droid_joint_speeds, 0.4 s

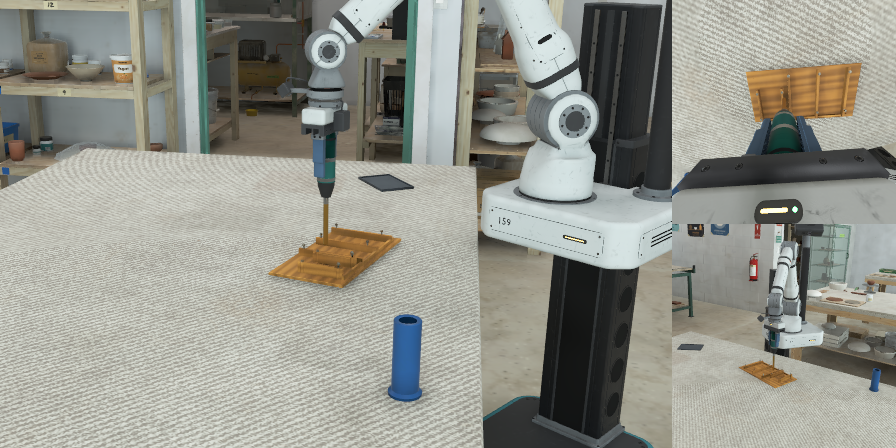R joints 35 22 112 1 46 34, 452 -271 957, 0 1 -100, -93 -36 -1, 35. Torso joints 480. Base. Camera 1557 851 1335, -68 -67 -30, -71 71 1

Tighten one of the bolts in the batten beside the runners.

[-0.05, -0.19, 0.29, 0.00, -0.11, 0.08, 0.77, 0.000, 0.000, 0.000, 0.000]
